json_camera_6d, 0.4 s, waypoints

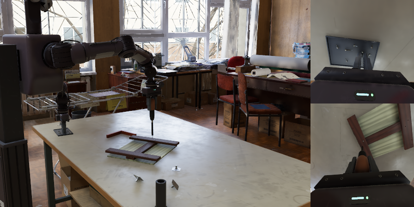R -18 24 1957, 2 98 21, -71 16 -68, 35. L -587 179 2202, 0 98 21, 49 18 -85, 7. Base. Camera 651, 0 -98 -21
{"right": {"position": [-0.018, 0.024, 1.957], "rotation": [0.701, 0.136, -0.700, -0.713, 0.164, -0.682], "gripper": 0.035}, "left": {"position": [-0.587, 0.179, 2.202], "rotation": [0.871, -0.107, 0.479, 0.491, 0.180, -0.852], "gripper": 0.007}, "base": [0.000, 0.000, 0.000]}

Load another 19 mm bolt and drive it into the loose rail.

{"right": {"position": [-0.017, 0.027, 1.957], "rotation": [0.701, 0.140, -0.699, -0.713, 0.159, -0.683], "gripper": 0.000}, "left": {"position": [-0.587, 0.179, 2.202], "rotation": [0.871, -0.107, 0.479, 0.491, 0.180, -0.852], "gripper": 0.009}, "base": [0.000, 0.000, 0.000]}
